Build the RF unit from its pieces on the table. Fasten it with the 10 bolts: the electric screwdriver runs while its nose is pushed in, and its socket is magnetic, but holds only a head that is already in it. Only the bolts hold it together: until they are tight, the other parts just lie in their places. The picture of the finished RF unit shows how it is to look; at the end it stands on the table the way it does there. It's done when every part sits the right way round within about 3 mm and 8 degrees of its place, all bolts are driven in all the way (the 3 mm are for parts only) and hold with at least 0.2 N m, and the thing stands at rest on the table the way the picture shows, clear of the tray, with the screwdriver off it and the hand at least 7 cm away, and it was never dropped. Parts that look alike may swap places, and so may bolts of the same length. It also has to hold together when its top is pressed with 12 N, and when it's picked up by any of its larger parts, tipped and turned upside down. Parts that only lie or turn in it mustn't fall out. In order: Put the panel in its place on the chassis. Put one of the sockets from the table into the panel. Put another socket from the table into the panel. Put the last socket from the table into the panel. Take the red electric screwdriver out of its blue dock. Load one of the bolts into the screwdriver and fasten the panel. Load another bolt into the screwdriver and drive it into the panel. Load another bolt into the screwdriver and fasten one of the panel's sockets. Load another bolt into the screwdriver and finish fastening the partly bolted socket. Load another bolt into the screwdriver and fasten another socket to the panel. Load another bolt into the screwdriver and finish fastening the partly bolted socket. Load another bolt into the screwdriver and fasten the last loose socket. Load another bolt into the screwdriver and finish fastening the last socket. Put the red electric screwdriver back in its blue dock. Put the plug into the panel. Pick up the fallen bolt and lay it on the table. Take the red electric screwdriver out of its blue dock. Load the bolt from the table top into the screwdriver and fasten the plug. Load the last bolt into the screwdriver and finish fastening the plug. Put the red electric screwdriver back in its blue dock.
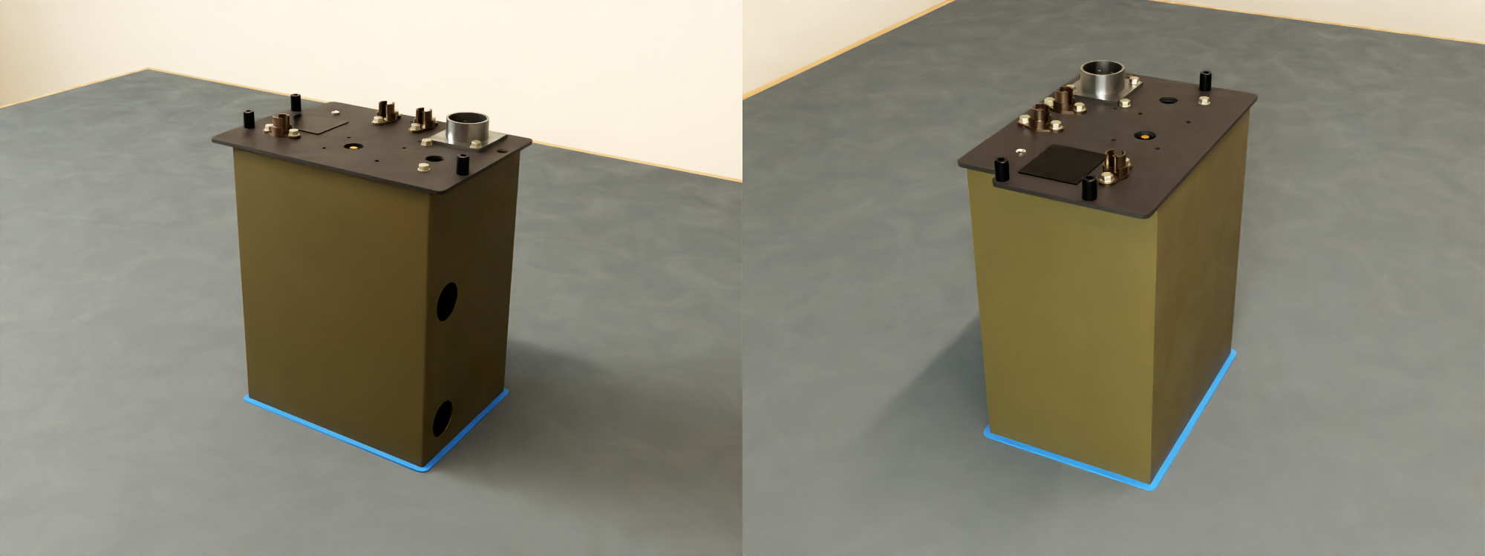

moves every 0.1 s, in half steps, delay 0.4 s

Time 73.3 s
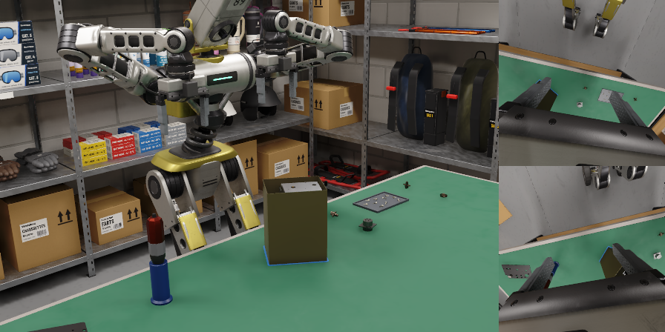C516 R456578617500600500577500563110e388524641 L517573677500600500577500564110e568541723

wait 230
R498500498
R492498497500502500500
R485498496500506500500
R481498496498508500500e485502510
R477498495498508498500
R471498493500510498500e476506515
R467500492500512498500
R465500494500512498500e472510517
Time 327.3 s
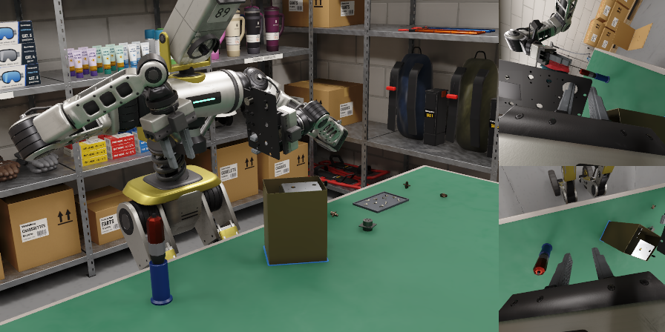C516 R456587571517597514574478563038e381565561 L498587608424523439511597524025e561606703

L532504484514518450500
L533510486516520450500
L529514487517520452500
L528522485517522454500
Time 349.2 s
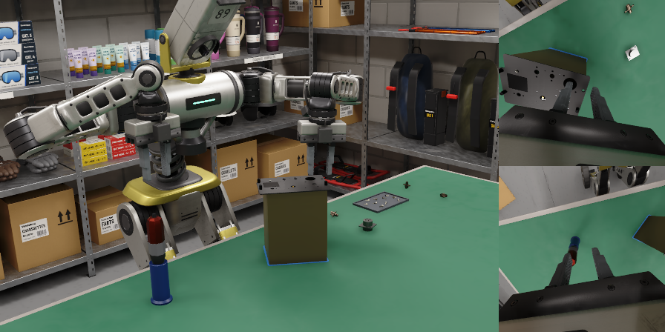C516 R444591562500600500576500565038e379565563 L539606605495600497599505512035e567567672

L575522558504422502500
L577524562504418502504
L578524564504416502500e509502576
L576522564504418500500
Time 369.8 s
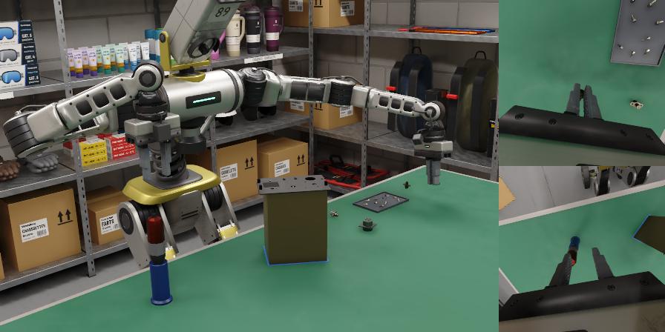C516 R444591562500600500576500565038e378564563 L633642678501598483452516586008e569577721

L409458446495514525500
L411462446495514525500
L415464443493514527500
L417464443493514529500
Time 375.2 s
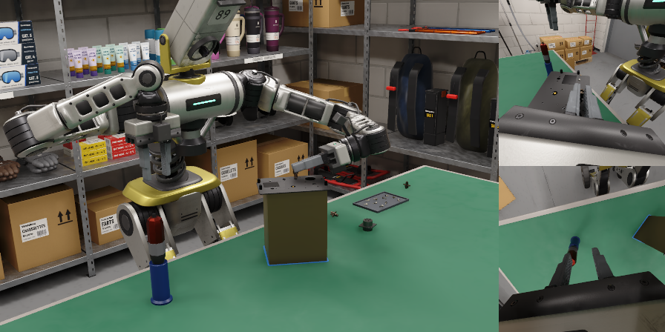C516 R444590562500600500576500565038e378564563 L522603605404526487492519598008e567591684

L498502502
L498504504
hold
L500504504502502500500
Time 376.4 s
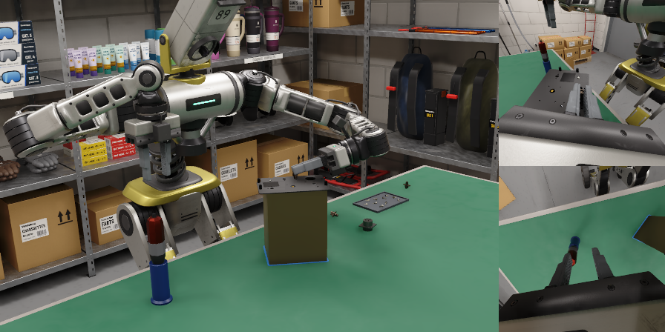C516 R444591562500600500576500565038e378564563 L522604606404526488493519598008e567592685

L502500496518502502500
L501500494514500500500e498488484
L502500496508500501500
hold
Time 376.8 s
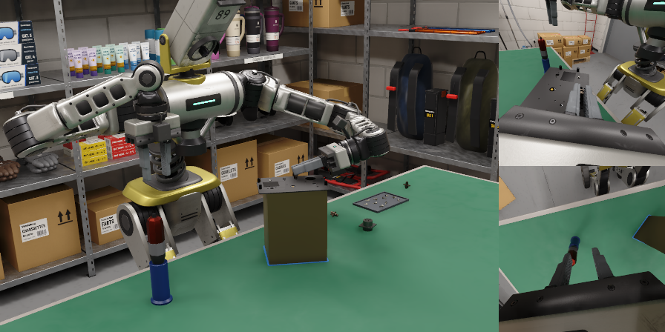C516 R444591562500600500576500565038e378564563 L522604606404527489492511599008e567591684

L500500498
L500500498
hold
hold
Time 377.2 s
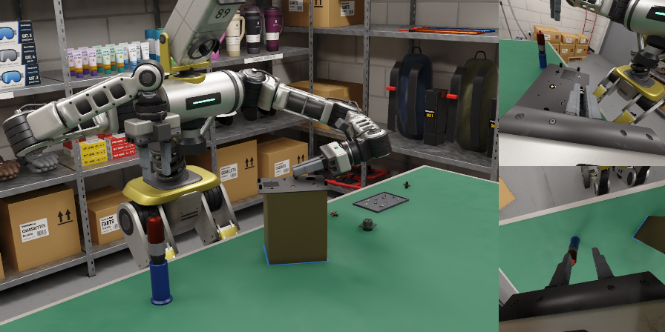C516 R445590562500600500576500565038e378563563 L522605605404527493493501600008e566589681

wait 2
L500502500
L500506500
L500508500
L500508500
L500506500
L500504498
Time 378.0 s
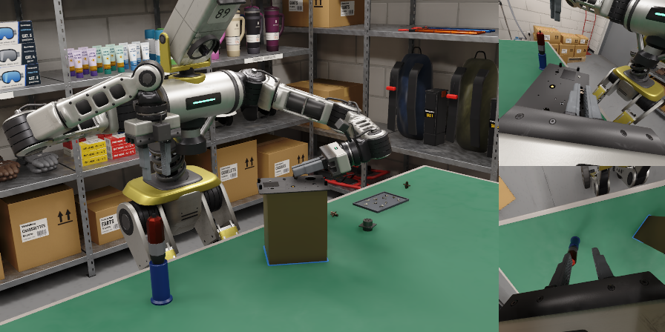C516 R444590562500600500576500565038e378563563 L522605605404526493493500600008e566589681

L500506498
hold
L500506498502500498500
hold
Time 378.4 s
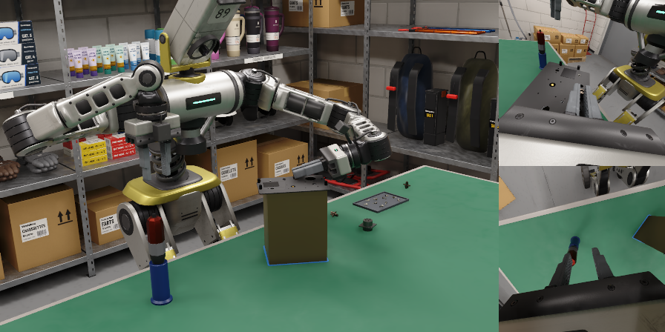C516 R444590562500600500576500565038e378563563 L522606605404526493492501600008e566590681

hold
hold
hold
hold
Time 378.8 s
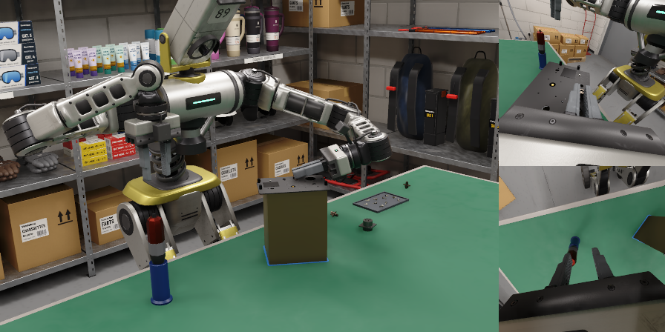C516 R444590563500600500576500565038e378563563 L522606605404526493493500600008e566590681

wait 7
L500504500
hold
hold
hold
hold
L500504500500500500515
L500502500500500500509
hold
hold
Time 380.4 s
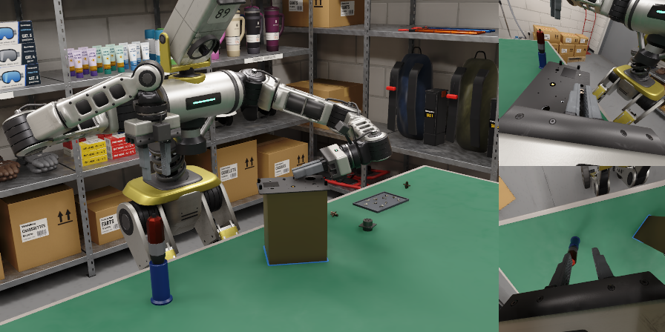C516 R444590562500600500576500565038e378563563 L522606605404526493493500600008e566590681

hold
hold
hold
hold
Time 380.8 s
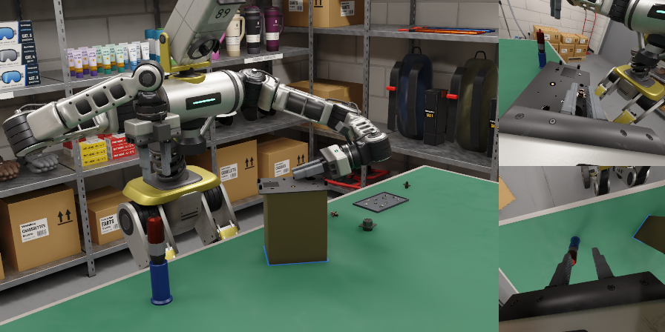C516 R444590562500600500576500565038e378563563 L522606605404526493493500600017e566590681

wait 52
L502498500
L506494499
L510486503500500498503
L515480508500500496500
L522476518501500488506
L529474529502500480500
L535474542503500470505
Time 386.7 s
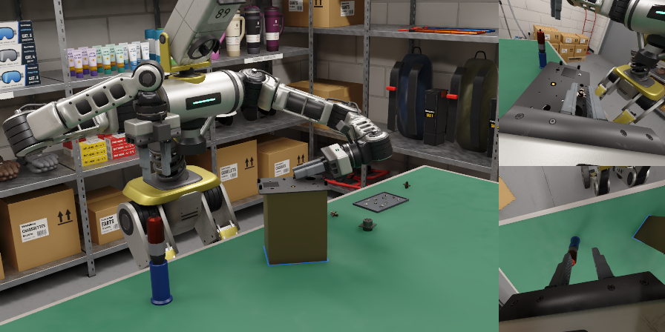C516 R444590562500600500576500565038e378563563 L523605605404527493493500600017e566590681

L541476556504500461500
L544486565505502453505
L547502573504502447500
L549520577504500445503e508458572
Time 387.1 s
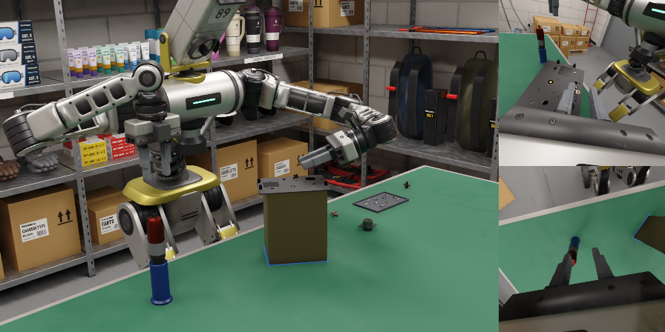C516 R444591562500600500576500565038e378563563 L528600610407537493493500600031e568585684

L549534575504500445500
L546548571504500447500
L544560567504500449500
L546568565504500451500
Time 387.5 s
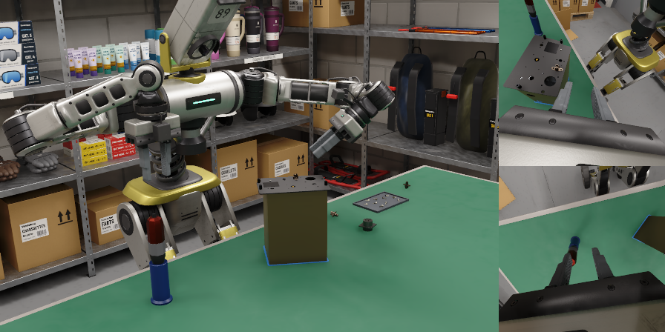C516 R444591562500600500576500565038e378563563 L538599624427568495493500600039e572575696

L545572561505502455500
L545574555503502459500
L540576550504500463500
L533570543502500468500
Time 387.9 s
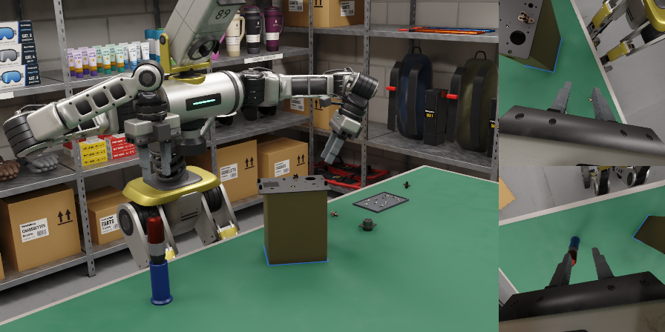C516 R444590562500600500576500565038e378564563 L548610640458591496493501600039e572570711

L526560533501500474500
L521546526502500482500
L514530519501500488500
L508516513501500492500
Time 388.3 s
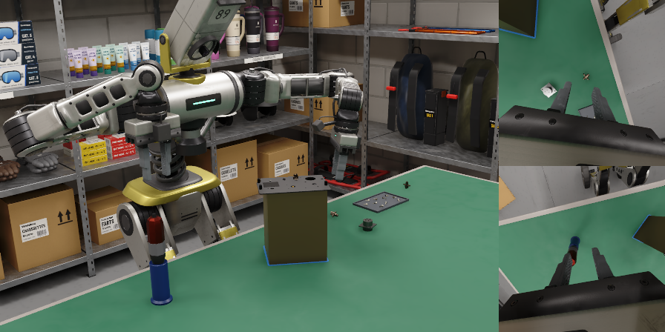C516 R444590562500600500576500565038e378564563 L557626651487599499493500600039e569572723

L503506506
hold
hold
hold
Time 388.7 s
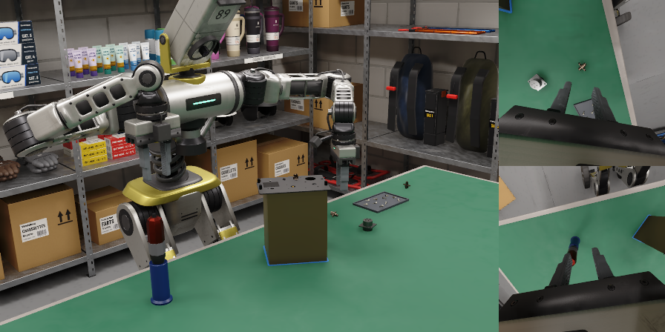C516 R445590562500600500576500565038e378564563 L561635656499600500494500600039e567573728

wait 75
L500500500500500500486
L496504500500506498500
L492508499501512494476
L486514500503524488500e504498485
L480518498506536483500
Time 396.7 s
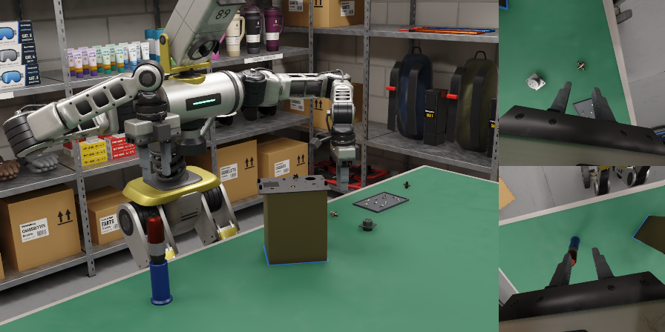C516 R444590562500600500576500565038e378564563 L561635657500600500493500600039e567573728

L472524499507546477500
L464530500511552475500
L468530498511550477500
L475530495510542481500
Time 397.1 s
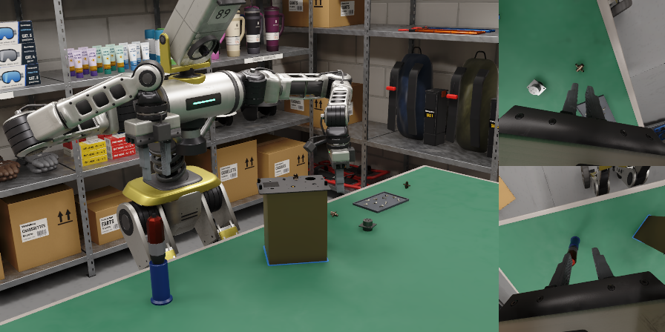C516 R445590562500600500576500565038e378564563 L559637657507600501507499600015e567573727

L485526496508530485500
L492520499505518489500
L496512500504508496500
L500508500
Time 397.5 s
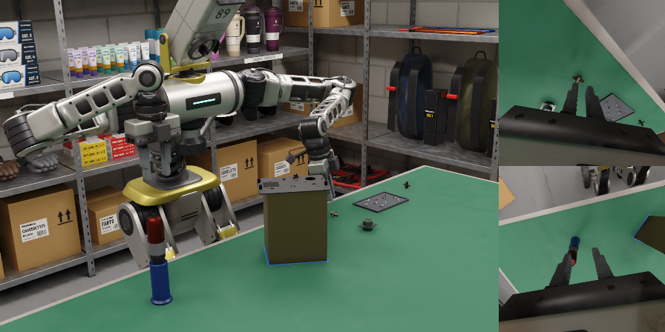C516 R444591562500600500576500565038e378564563 L552643656525597503541487591015e569577720

hold
hold
L500500500
hold
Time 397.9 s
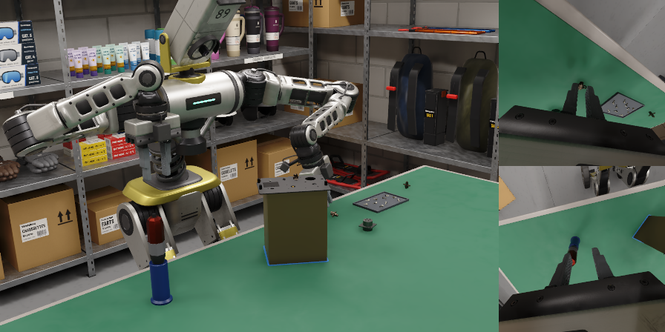C516 R444590562500600500576500565038e378564563 L550647656531595503550481584015e570580715

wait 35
L502504500500502500500
L502510502500504500500
L504518502
L506522501500502500500
L506520501
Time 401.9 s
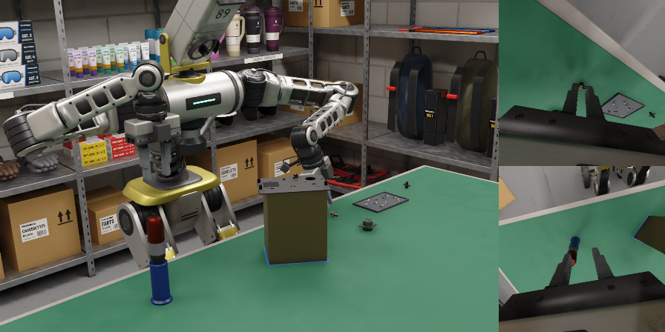C516 R444590562500600500576500565038e378564563 L551647656531595503550481584015e570580714

L504516502
L504512500
L502508500
L502504500
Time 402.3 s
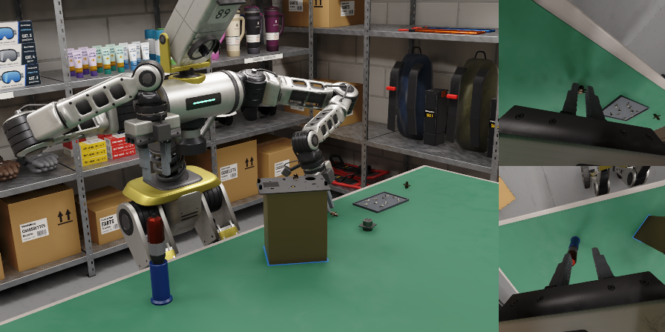C516 R444590562500600500576500565038e378564563 L551651656531595503552481583015e570581715

hold
hold
L500500500500500500485
hold
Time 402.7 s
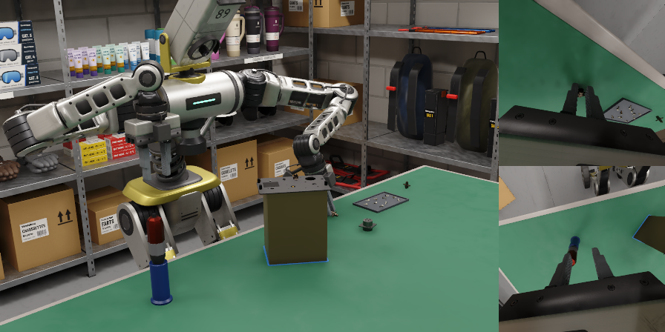C516 R444590562500600500576500565038e378564563 L552654656531595503552481583015e570582715

hold
hold
hold
hold
hold
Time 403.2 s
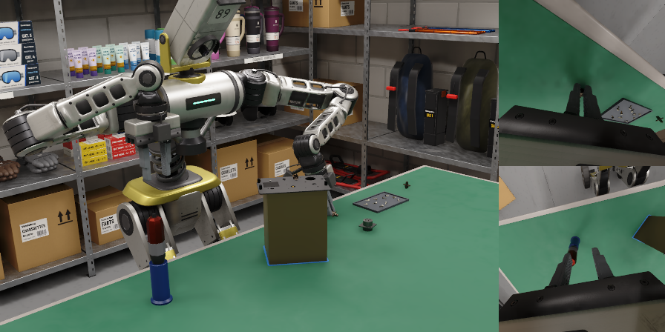C516 R444590562500600500576500565038e378564563 L552654656531595503552481583008e570582715

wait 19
L500496500
L500492498
L500482496498498500500
L498472496496496500500
L493458491492490501500
L486442480486484504500
L480430470478476504500
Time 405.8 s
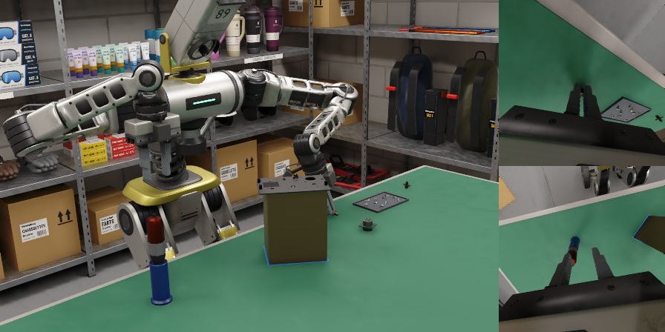C516 R444590562500600500576500565038e378564563 L552652656531595502552481583008e570582715

L477426460473468507500
L470424453467460510500
L464422446461454512500
L461424440458450517500e507482469
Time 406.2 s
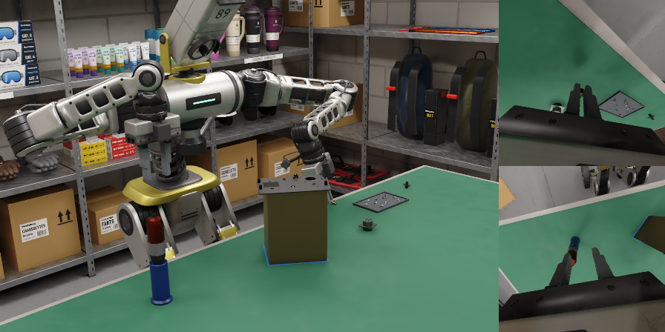C516 R444591562500600500576500565038e378564563 L550642653529596497544489589008e570579716

L462428434456446523500
L460432430457444527500
L456434429455442533500
L455436425454442537500
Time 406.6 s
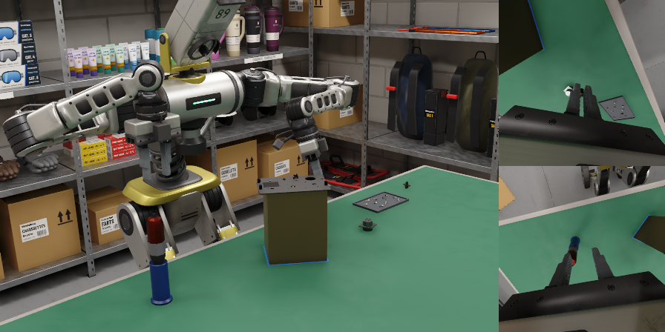C516 R444591562500600500576500565038e378564563 L544627644526595483519512597008e571576712

L455436423454442541500
L453442423455442547500
L451452425456444551500
L451464427458448555500
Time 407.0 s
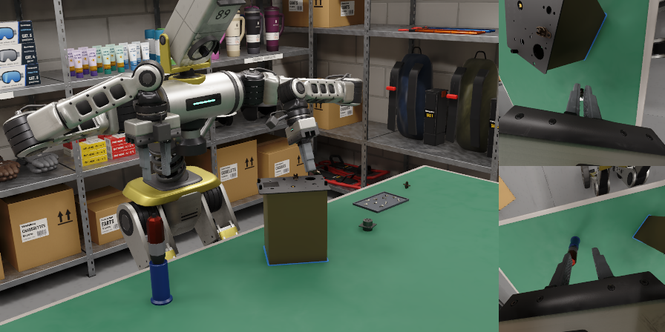C516 R444590562500600500576500565038e378564563 L534610627518590459468544584008e572574703

L451472427461452561500
L452484429463454563500
L452496431465458564500
L457504439469464560500
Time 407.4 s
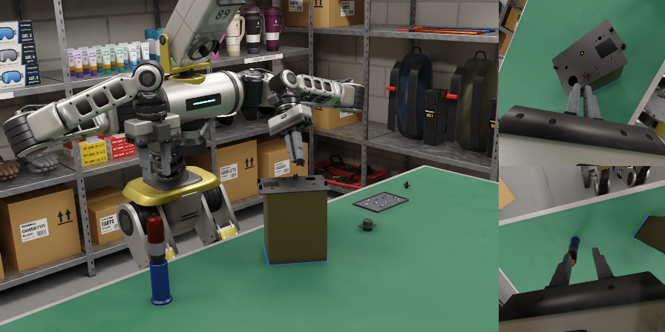C516 R444590562500600500576501565038e378564563 L524599611509577437423545545008e571576691

L466510450474472551500
L476514463480480540500e473552493
L483516474487486528500
L490514485492492517500
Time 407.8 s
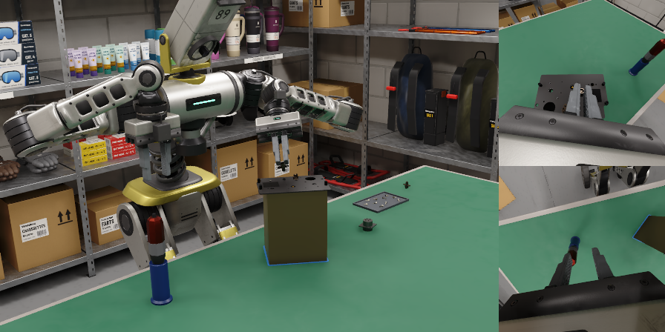C516 R444590562500600500576500565038e378564563 L515596597501563422402515511008e567588681

L495512494
L500506500
hold
hold
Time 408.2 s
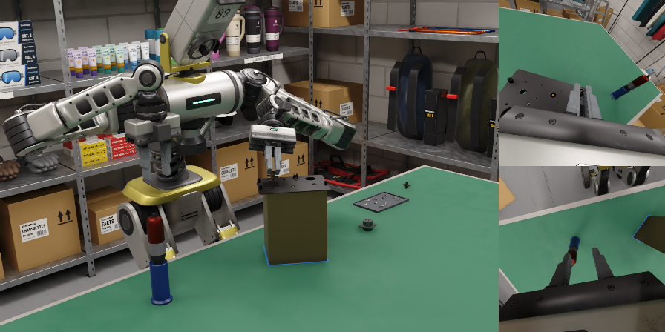C516 R445590562500600500576500565038e378563563 L509599588497550414401484494008e561600678

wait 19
L500502500
L500504500
L500506500
L500508500498500500500
L498510500
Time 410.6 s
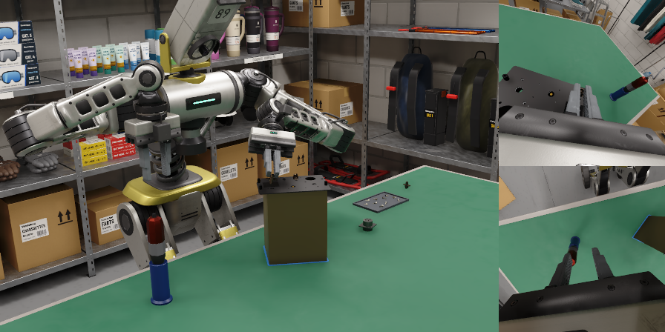C516 R444590562500600500576500565038e378564563 L508600588497549413402481493008e560602679

L500510502498500500500
L502508500
L500506500
L500506500
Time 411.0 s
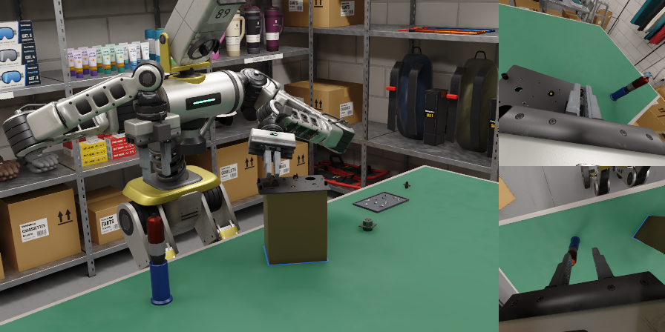C516 R444591562500600500576500565038e378564563 L508601588497548412402481493008e560603680

hold
L502502500
L502502500
L504502502
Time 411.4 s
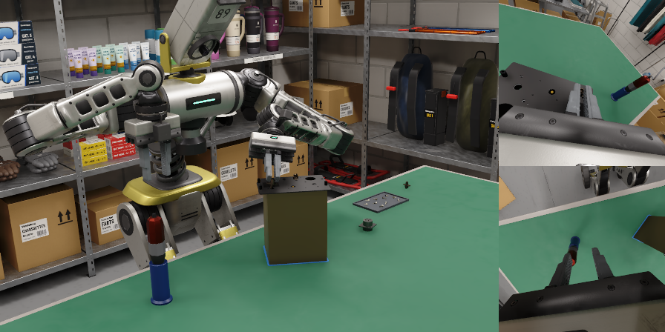C516 R444590562500600500576500565038e378564563 L508603588497547412402481494008e560604681

hold
L504502500
L504502500
L504502500
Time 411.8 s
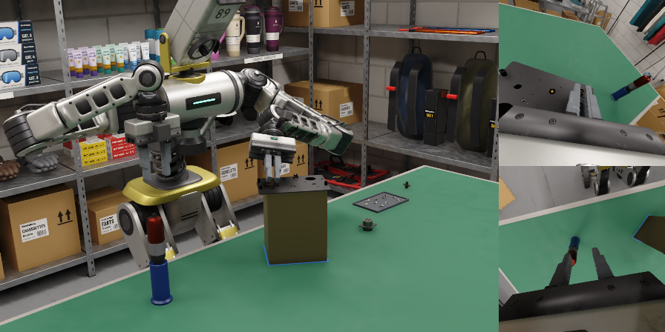C516 R444590562500600500576500565038e378564563 L508604588496547412402481494008e560604682

R500500500
L506502499
hold
L506504499502498496500
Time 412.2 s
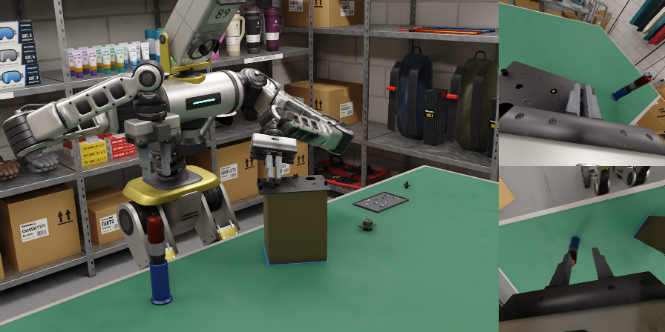C516 R444590562500600500576500565038e378564563 L509604588496547412402481494008e560604682

L504504498501498488500
L502504498502498482500
L500502498502498480500
L498502498502500480500
L496502498502500484500
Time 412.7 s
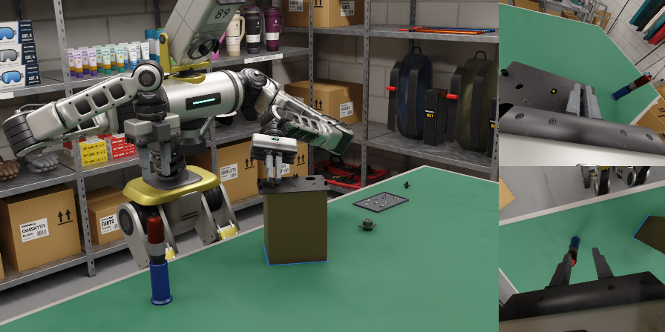C516 R444590563500600500576500565038e378564563 L509604588497547412402482494008e560604683

L496502498501500488500
hold
hold
hold
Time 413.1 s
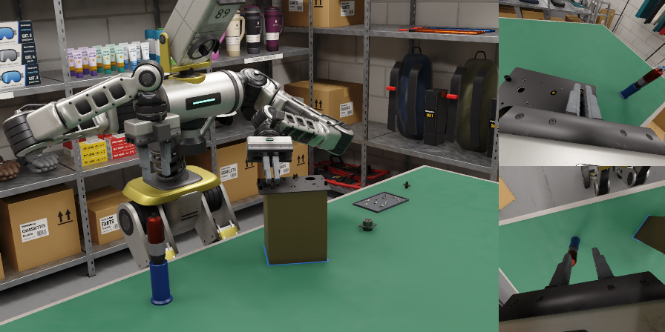C516 R444591562500600500576500565038e378564563 L508604588504548412400496494008e559603678

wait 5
L500504500
L500508502
L500508502
L498506502
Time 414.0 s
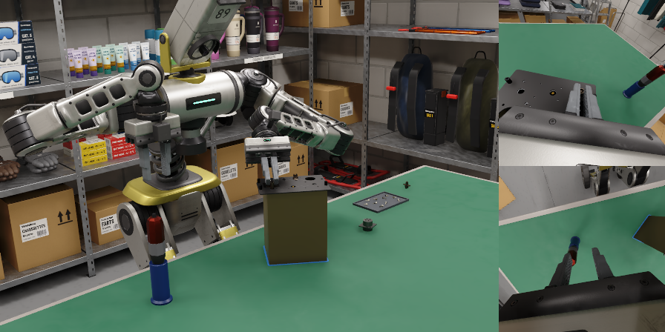C516 R444590562500600500576500565038e378564563 L508605588505548413400500494008e559603677

L498506500
L498506500
L498506500
hold
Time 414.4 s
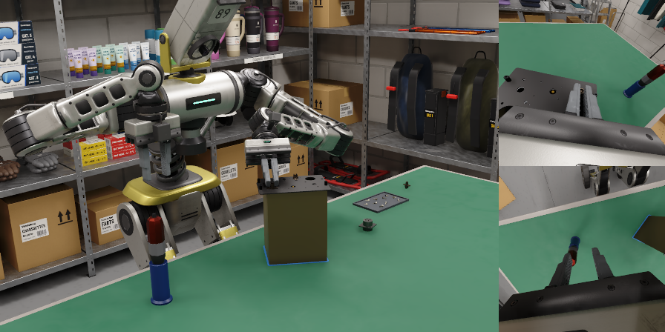C516 R444591562500600500576500565038e378564563 L508606588505548413400500494008e559603677

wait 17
L498506500502502502514
L498506500502500502509
L500500500
L500498500
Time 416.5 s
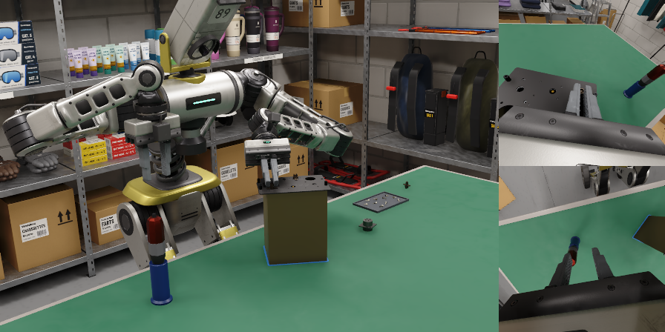C516 R444590562500600500576500565038e378564563 L508606588506547412400500494008e559604678

hold
hold
hold
hold
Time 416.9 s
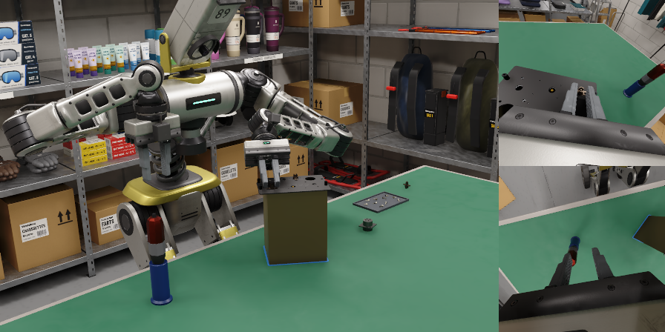C516 R444590562500600500576500565038e378564563 L508607588505548413400499494017e558604677

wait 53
L498494502
L501488506500502498505
L505484511502502498500
L514482517
L529478523506502497500e525468523
L545478527509504493500
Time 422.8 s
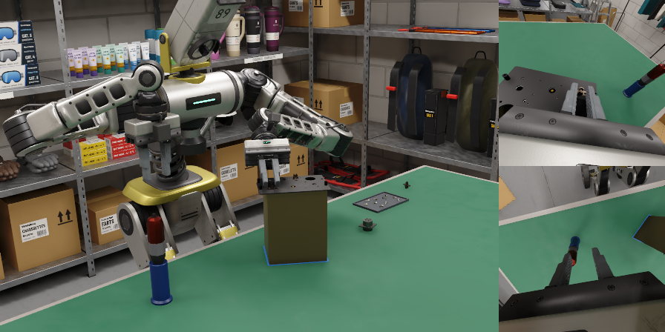C516 R444591562500600500576500565038e378564563 L508606588505548413400499494017e558604677

L564482531513506490500
L579488535515508490506
L589492538517510488500
L593498542517510488500
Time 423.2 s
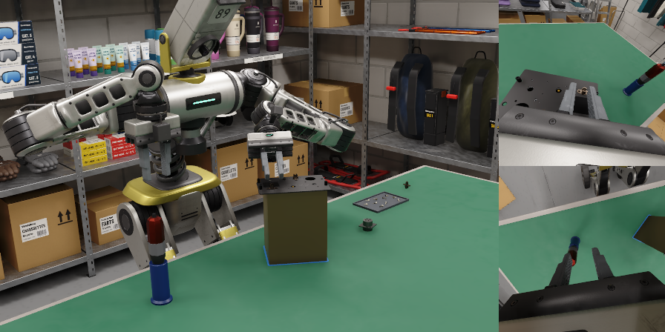C516 R444591562500600500576500565038e378564563 L511602592505550414400501495022e562600680

L594502544519510488500
L592504546519512488500e505452582
L588504550519512488500
L587506555519512488503
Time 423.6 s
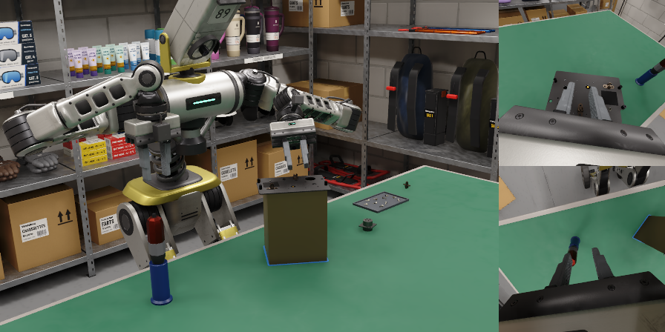C516 R444591562500600500576500565038e378564563 L527599599505559419400509501028e569590695

L583508559521514488500
L581512561521514490505
L582516563519514490500
L580522563519514490507
